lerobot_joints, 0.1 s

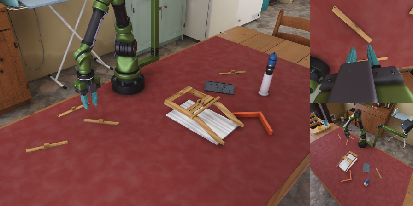R joints 56 10 -15 131 -7 46 -86, 98 -282 76, 0 0 -100, -2 -100 0, 32. Camera 985 -755 771, -59 56 -58, 69 73 1
{"j1.pos": 56.5, "j2.pos": 10.2, "j3.pos": -15.4, "j4.pos": 130.7, "j5.pos": -7.1, "j6.pos": 46.2, "j7.pos": -86.2, "grip.pos": 34}

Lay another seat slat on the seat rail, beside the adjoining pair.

{"j1.pos": 52.8, "j2.pos": 13.0, "j3.pos": -29.5, "j4.pos": 130.7, "j5.pos": -1.2, "j6.pos": 44.5, "j7.pos": -99.6, "grip.pos": 34}
